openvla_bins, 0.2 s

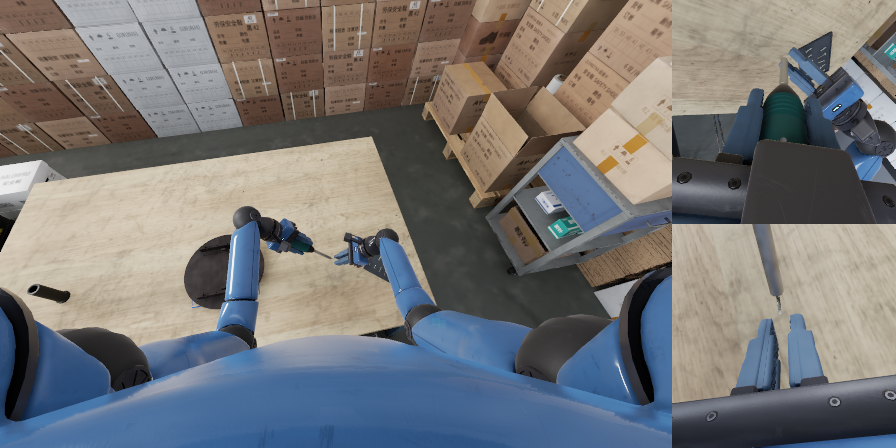R 11 135 964, -69 38 62, -2 -87 50, 14. L -106 73 855, 61 38 70, 67 -71 -20, 37. Base. Camera 993, 0 -50 -87

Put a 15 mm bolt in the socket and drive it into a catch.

135 129 130 131 131 111 92 103 123 126 128 117 134 72 128 128 128
